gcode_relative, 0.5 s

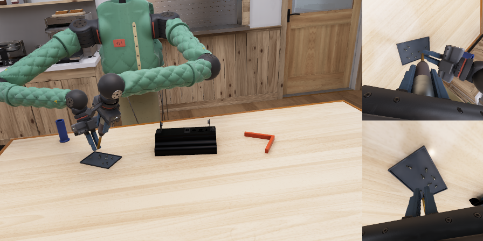R 750 -153 60, 28 24 -93, -64 77 1, 9. L 821 -97 179, -41 -34 -85, -67 -51 53, 31. Base. Camera 1909 113 635, -92 8 -39, 12 99 -8

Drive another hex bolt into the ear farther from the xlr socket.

T1 G91 G1 X-0.9 Y1.1 Z-0.7 A-1.5 B1.3 C0.7 S9.7
T2 G91 G1 X-8.3 Y36.7 Z44.2 A3.6 B-4.1 C0.3 S20.9
